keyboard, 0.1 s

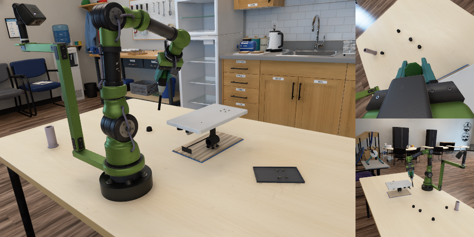R -79 206 1156, -40 73 55, 89 18 41, 36. Camera 1258, -2 32 95, 100 6 0

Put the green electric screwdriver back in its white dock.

> a24 f1 w2 q4 x10
